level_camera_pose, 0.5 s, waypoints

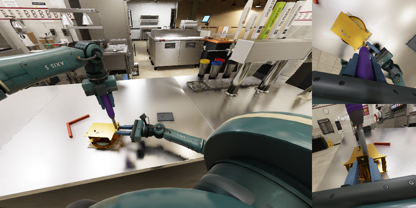R -190 444 347, -100 5 6, 6 0 100, 24. L -210 283 356, 0 100 0, 91 0 41, 30. Base. Head -34 38. Camera 526, 0 61 79, 100 0 0
R452611337400505506506500600024 L448571339500600500591500541030 B500500500 E500500

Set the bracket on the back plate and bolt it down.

R453611337400505506506500600000 L448572339500600500591500541015 E501500
